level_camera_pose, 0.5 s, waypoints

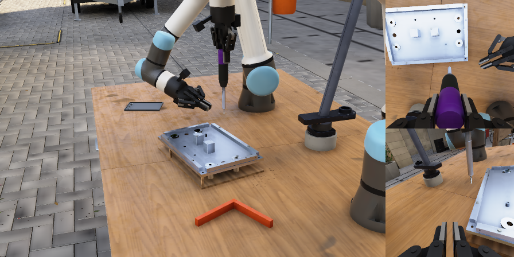R 21 531 1516, 79 36 -50, -59 21 -78, 8. L 85 328 1405, 2 100 1, -39 0 92, 31. Camera 1393, -1 38 93, 100 4 0
R505633629579536450441521422008 L521582601502600501461500592031

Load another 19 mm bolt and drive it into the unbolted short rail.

R484636651562567459426534442009 L492586599501600502426499567000
